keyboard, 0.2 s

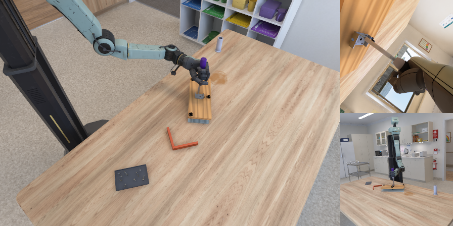R 172 729 784, 23 5 -97, 97 5 23, 0, tips 44 75 124, 27 49 78, 7 48 78, -13 45 71. Base. Camera 945, 0 78 63, 100 0 0

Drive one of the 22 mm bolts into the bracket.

> a1 f6 w1
